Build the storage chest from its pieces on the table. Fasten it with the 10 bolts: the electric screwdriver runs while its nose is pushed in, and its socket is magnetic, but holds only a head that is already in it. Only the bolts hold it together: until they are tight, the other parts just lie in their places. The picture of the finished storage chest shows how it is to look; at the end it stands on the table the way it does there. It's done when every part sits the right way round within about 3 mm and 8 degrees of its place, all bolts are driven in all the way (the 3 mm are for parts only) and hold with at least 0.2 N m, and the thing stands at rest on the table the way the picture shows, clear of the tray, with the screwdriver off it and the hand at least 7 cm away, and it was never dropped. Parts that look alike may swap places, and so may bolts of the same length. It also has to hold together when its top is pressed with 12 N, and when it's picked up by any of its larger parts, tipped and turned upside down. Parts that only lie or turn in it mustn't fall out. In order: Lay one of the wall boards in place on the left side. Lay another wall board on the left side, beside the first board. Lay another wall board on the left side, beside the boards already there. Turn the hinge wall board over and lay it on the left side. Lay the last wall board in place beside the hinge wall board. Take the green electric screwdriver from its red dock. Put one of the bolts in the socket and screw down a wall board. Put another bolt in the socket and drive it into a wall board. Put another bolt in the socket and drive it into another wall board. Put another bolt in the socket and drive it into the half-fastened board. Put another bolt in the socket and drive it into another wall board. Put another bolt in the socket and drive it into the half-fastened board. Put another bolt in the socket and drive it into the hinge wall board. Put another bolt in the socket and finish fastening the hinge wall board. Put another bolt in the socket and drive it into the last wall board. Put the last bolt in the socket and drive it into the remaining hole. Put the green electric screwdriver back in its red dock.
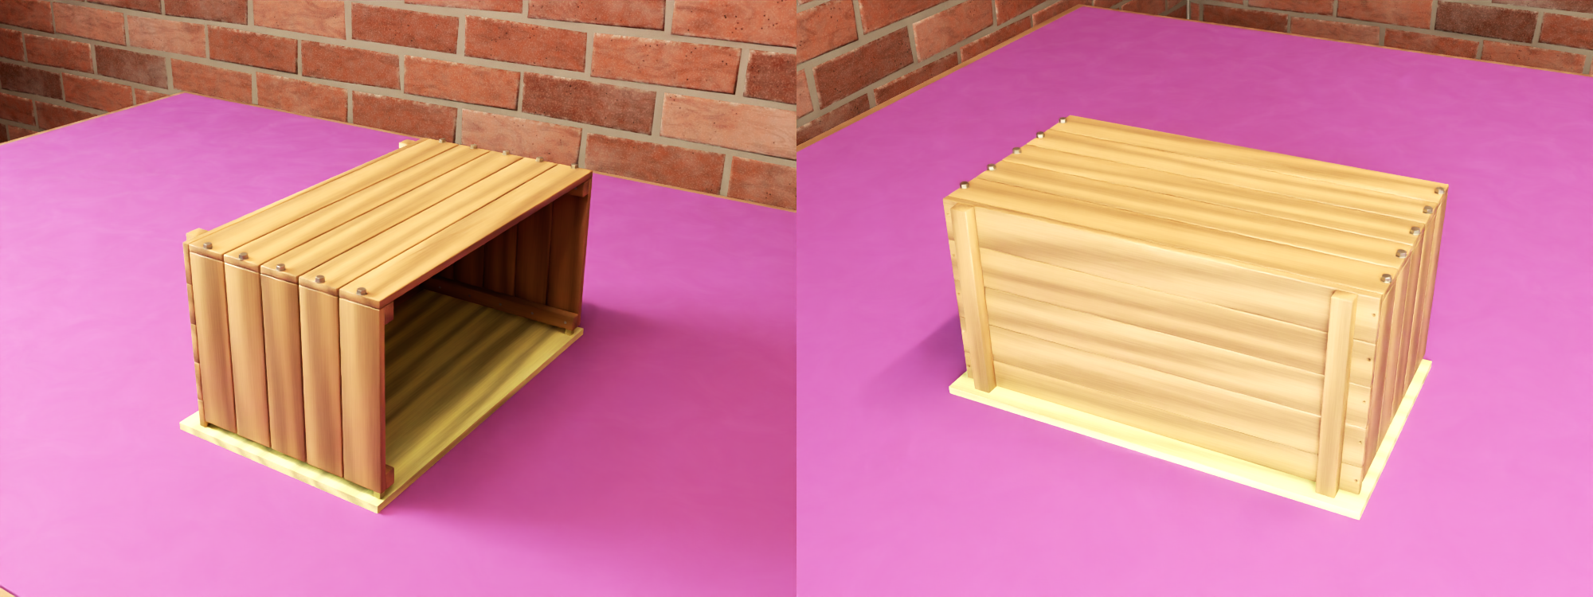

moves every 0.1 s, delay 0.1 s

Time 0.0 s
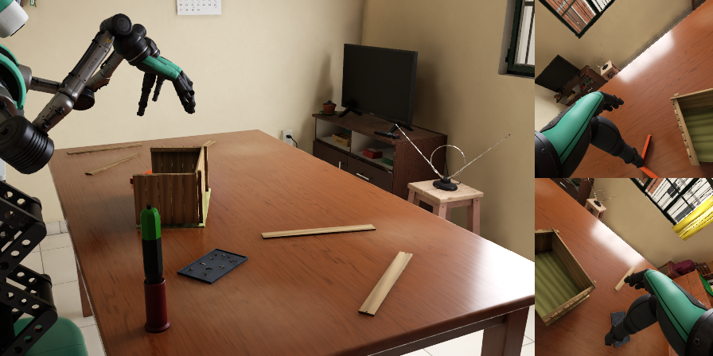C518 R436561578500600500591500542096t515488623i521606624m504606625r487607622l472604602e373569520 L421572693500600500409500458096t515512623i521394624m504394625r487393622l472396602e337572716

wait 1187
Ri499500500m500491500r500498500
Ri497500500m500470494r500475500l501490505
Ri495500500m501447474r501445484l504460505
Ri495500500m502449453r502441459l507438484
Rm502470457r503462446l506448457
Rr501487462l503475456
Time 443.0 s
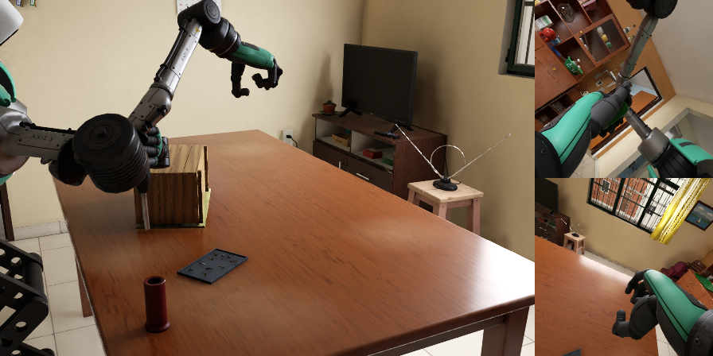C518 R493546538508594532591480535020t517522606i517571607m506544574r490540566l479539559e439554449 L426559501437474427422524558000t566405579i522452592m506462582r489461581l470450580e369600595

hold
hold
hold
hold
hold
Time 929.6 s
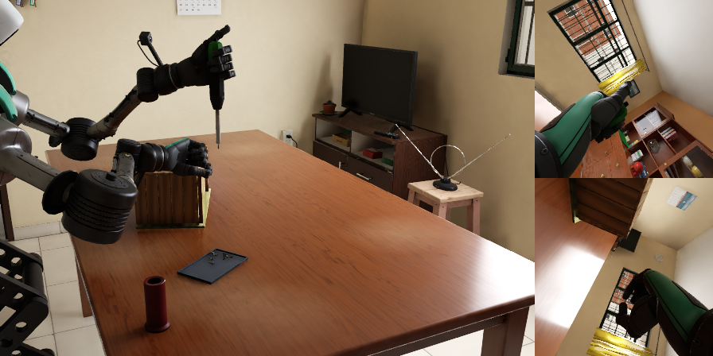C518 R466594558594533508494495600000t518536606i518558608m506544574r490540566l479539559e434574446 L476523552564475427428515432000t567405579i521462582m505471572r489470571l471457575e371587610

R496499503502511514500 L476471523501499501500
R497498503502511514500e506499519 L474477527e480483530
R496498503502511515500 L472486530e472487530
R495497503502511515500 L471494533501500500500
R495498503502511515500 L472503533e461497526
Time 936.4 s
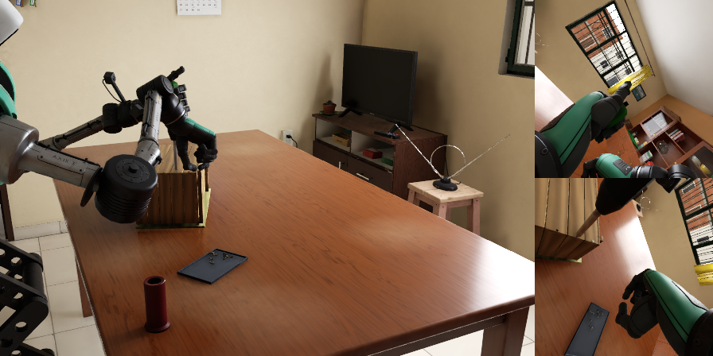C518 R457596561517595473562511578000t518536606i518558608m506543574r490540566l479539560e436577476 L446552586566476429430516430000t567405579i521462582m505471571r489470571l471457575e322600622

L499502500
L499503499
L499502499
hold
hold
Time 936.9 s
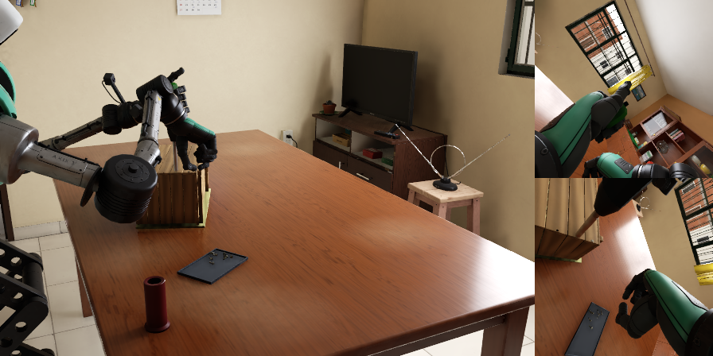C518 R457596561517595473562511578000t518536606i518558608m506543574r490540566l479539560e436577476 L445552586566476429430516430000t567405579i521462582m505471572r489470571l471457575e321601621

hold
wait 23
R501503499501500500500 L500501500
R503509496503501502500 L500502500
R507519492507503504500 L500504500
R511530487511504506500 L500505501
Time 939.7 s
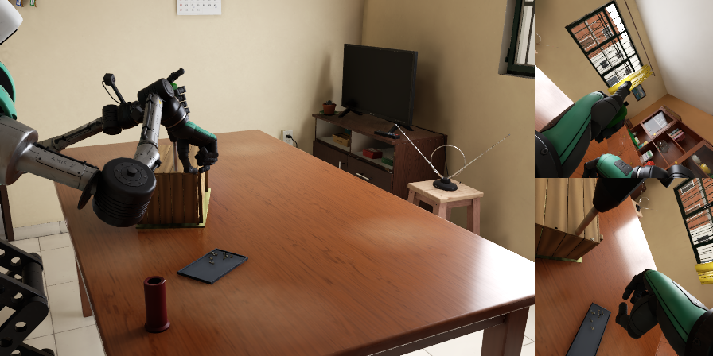C518 R458598560515596476563509577000t518536606i518558608m506543574r490540566l479539560e436579474 L445553586566476429430516430000t567405579i521462582m506471572r489470571l471457575e321600621

R514539482513505507500 L500506501
R515545481515505508500e484520457 L501506501
R515548482516506508500 L501506501
R515548482516506508500
R514546483515505508500
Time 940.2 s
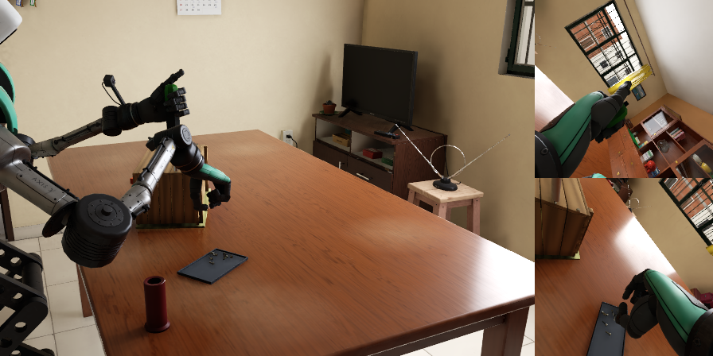C518 R465620552501600500569500572000t518536606i518558608m506543574r490540566l479539560e429589455 L445554585566477428430517430000t567406579i521462582m506471572r489470571l471457575e321601621

R512542485512504507500
R509535489509503505500
R505525495505502502500
R502516498 L501505502
hold
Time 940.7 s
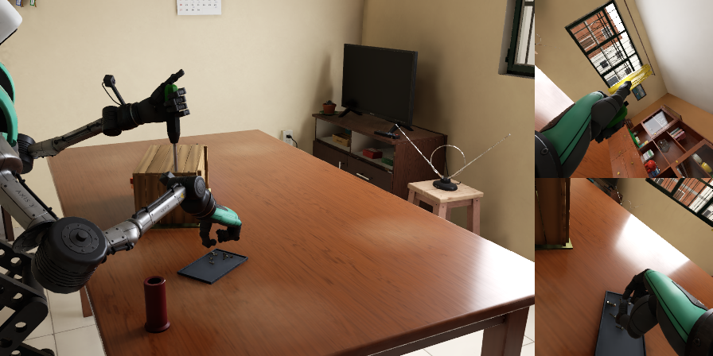C518 R469638547492598517573494568000t518536606i518558608m506543574r490540566l479539560e421595445 L445554585566477428430517430000t567406579i521462582m506471572r489470571l471457576e321601621

R501502500 L501505502
R501500501
L501505503
hold
L500505502
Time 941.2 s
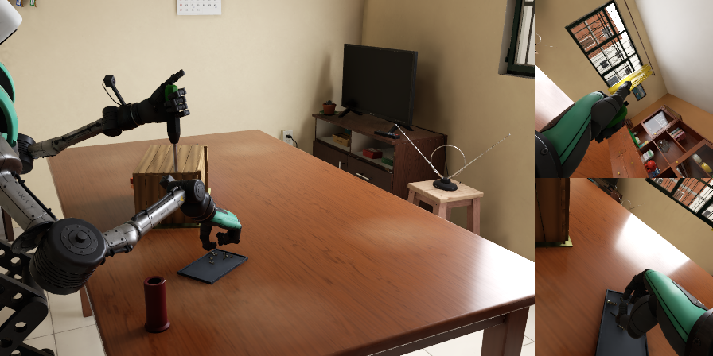C518 R469639547493598516573494568000t518536606i518558608m506543574r490540566l479539560e420595445 L446554586566477428430516430000t567406579i521462582m506471572r489470571l471457576e321601621

hold
L500506502
hold
hold
hold
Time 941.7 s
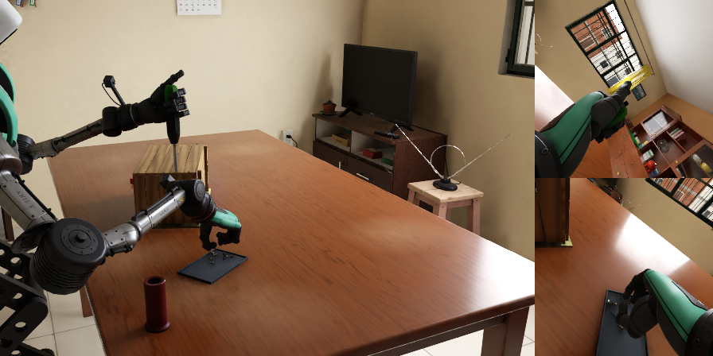C518 R469639547493598516573494568000t518536606i518558608m506543574r490540566l479539560e420595445 L445554585566476428430516430000t567406579i521462582m506471572r489470571l471456576e321601621

hold
hold
hold
hold
hold
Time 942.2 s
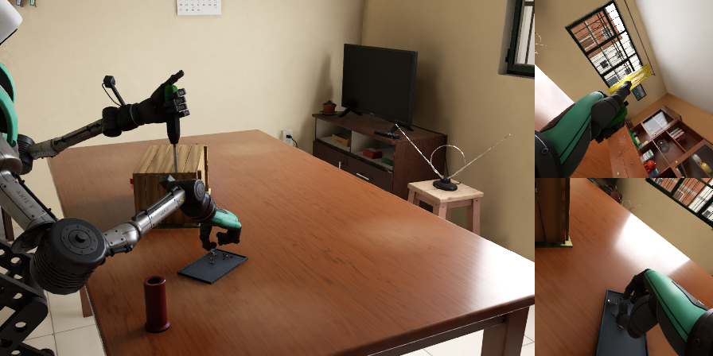C518 R469639547493598516573494568000t518536606i518558608m506543574r490540566l479539560e420595445 L445554586566476429430516430000t567406579i521462582m506471572r489470571l471456576e321601621

hold
L501506501
hold
hold
hold
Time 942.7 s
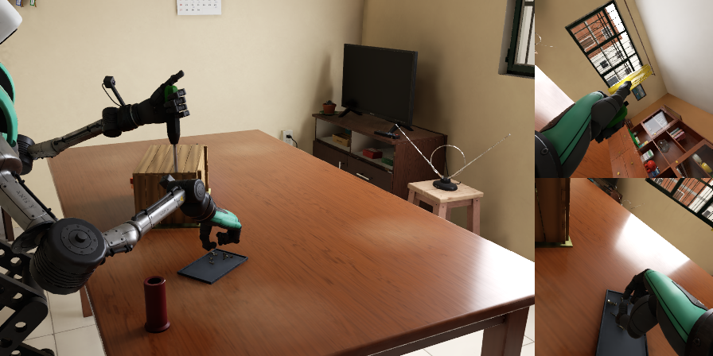C518 R469639547493598516573494568000t518536606i518558608m506543574r490540566l479539560e420595445 L445554585566477428430516430000t567406579i521462582m506471572r489470571l471456576e321601621

hold
hold
hold
L500506501
hold
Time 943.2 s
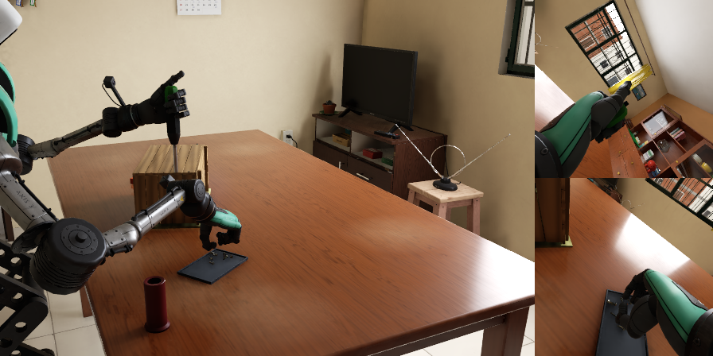C518 R469639547493598516573494568000t518536606i518558608m506543574r490540566l479539560e420595445 L445555585566477428430516430000t567406579i521462582m506471572r489470571l471456576e321601621

L501505501
L502505502
hold
L501505502
hold
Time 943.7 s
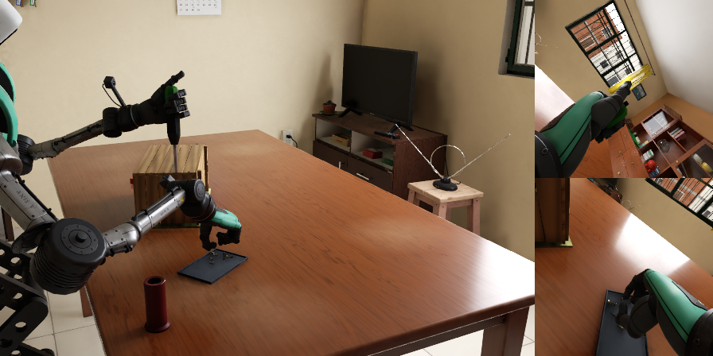C518 R469639547493598516573494568000t518536606i518558608m506543574r490540566l479539560e420595445 L446555585566477428430516430000t568406579i521462582m506471572r489470571l471456576e321601621

hold
hold
hold
hold
hold
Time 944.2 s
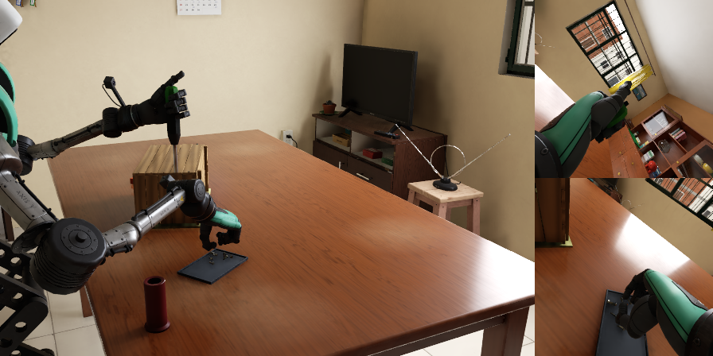C518 R469639547493598516573494568000t518536606i518558608m506543574r490540566l479539560e420595445 L446555585566477429430516430000t568406579i521462583m506471572r489470571l471456576e321602620

hold
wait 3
L500502501
L500500502
L500498502
L499498502
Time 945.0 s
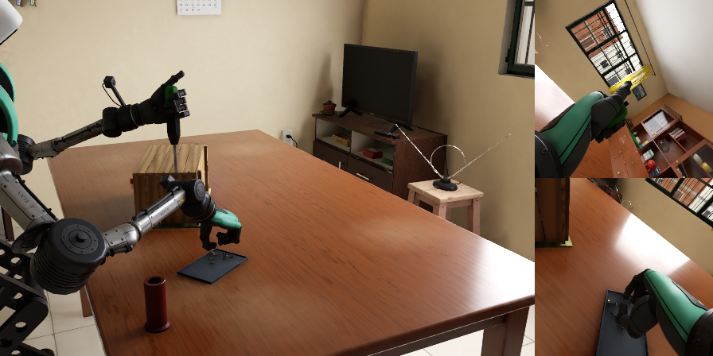C518 R469639547493598516573494568000t518536606i518558608m506543574r490540566l479539560e420595445 L446555585566477429430516430000t568406579i521462582m506471572r489470571l471456576e321601621

hold
hold
L500501500
hold
hold
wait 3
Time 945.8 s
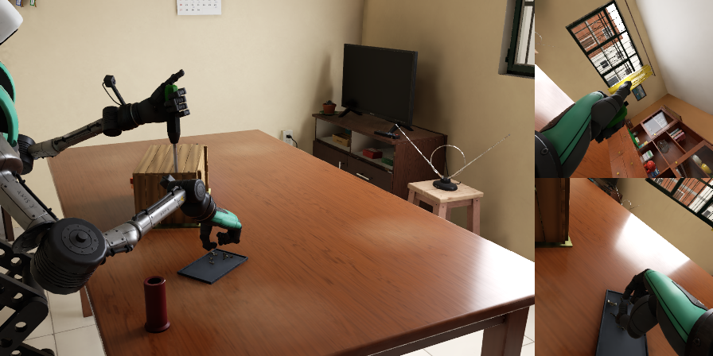C518 R469639547493598516573494568000t518536606i518558608m506543574r490540566l479539560e420595445 L445554586566476429430516430000t568406579i521462582m506471572r489470571l471456576e321601621

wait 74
R499498496500501501500
R498496490499504501500
R497494480499507502500
R495493471498509503500
R496498472498508503500
R498507484498505502500
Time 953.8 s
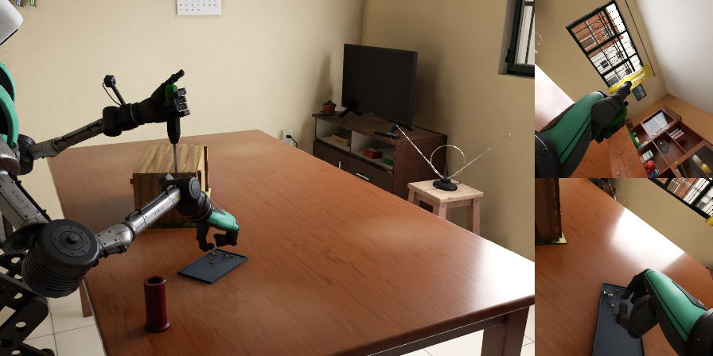C518 R468637540491598516579497561000t518536606i518558608m506543574r490540566l479539560e418593439 L445554586566476429430516430000t568406579i521462582m506471572r489470571l471456576e321601621

R500511495
hold
hold
hold
hold
hold
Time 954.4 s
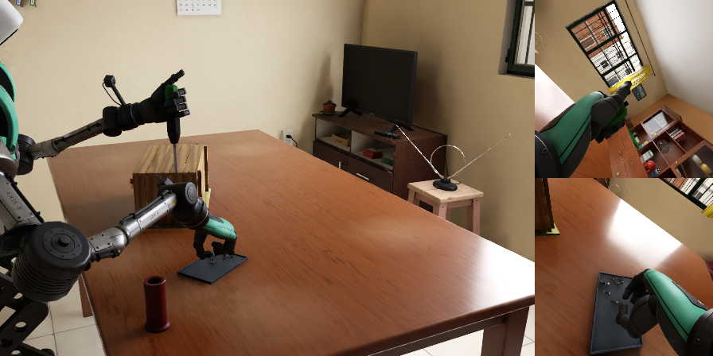C518 R467640535490598514582500558000t518536606i518558608m506543574r490540566l479539560e417593436 L445554586566476429430516430000t568406579i521462582m506471572r489470571l471456576e321601621

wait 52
R499502502 L500501501500498500500
R498504504 L501501502500494500500
R497506506500499501500 L502501502500492500500
R496506506
R496506505500499500500 L500500501500500500500
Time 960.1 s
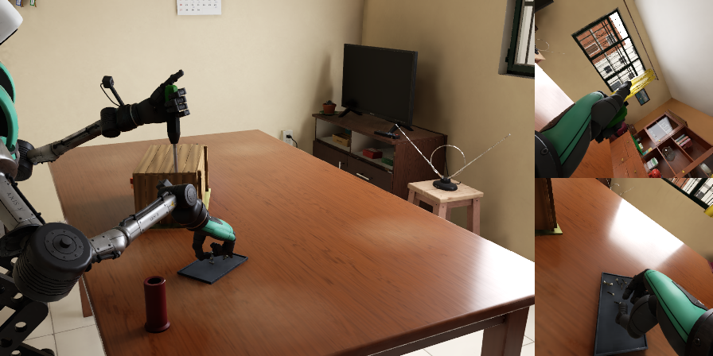C518 R466642537489598514581500559000t518536606i518558608m506543574r490540566l479539560e417594437 L446554586571476434436516425000t568406579i521462582m506471572r489470571l471456576e322604617

R497507504 L499500500500503500500
R498506504 L498500500500503500500
R498505502 L499499501500502500500
R499504501500499500500 L499498501
R500504500 L500497501
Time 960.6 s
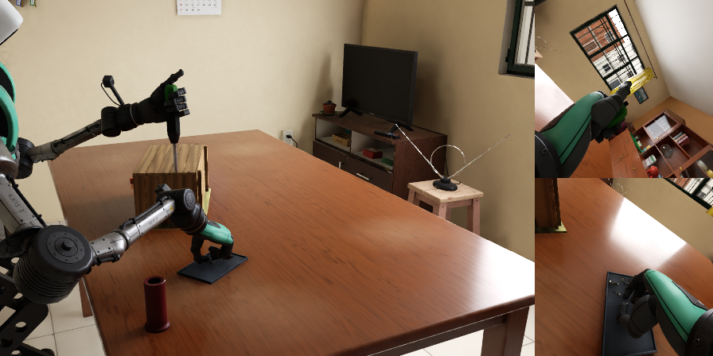C518 R465645539489598514581500559000t518536606i518558608m506543574r490540566l479539560e416596439 L446554586569476431433516427000t568406579i521462582m506471572r489470571l471456576e321603619

R500503501 L500496501
R500504500 L500495500
R500503500 L499494499
Lr500499496
hold
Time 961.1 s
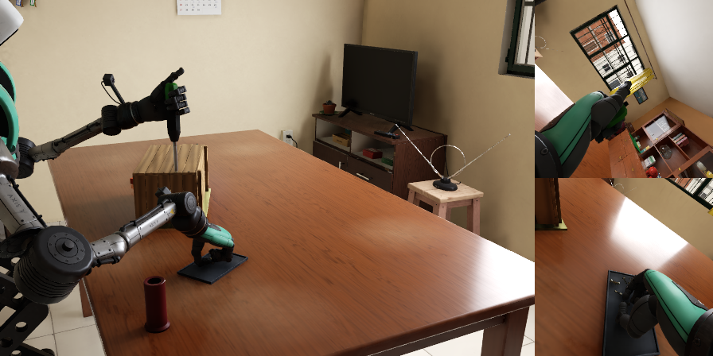C518 R465646539489598514580500560000t518536606i518558608m506543574r490540566l479539560e416596439 L446552586569475432433516427000t567405579i521462582m506471572r489470571l471456576e322603619

hold
hold
Rt499500501
Ri500500501
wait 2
Rt500503500i501495500
hold
Rt500504500i500495500
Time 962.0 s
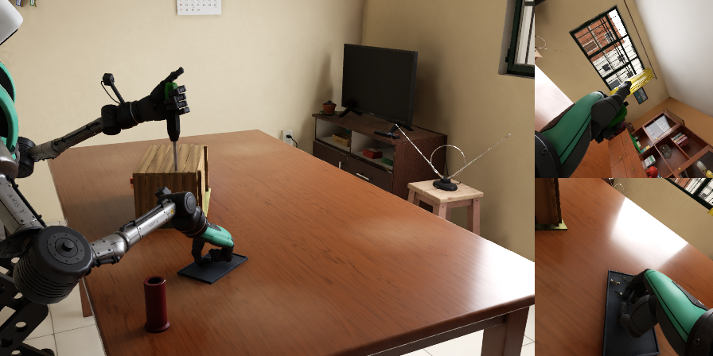C518 R465646539489598514580500560000t517537606i519557608m506543574r490540566l479539560e416596439 L446552586569475431433516427000t567405579i521462582m506471572r489470571l471456576e322603619

Rt500503500i500497500
Rt500503500
Rt500500499i500498499
Rt501502498i501496497m500500497r500501498l500501498
Rt501503498i501495497r500500497l501500497
